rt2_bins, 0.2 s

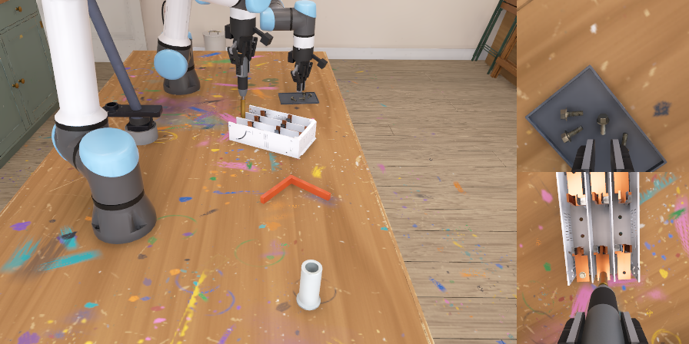R 333 46 988, -2 2 -100, -50 -87 -1, 32. L 539 306 824, 0 0 -100, -55 -84 0, 14. Camera 396 -1185 1437, -1 83 -56, 100 1 0

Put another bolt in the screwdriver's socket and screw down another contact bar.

0 128 128 123 128 128 128 188 128 128 128 128 128 128 213
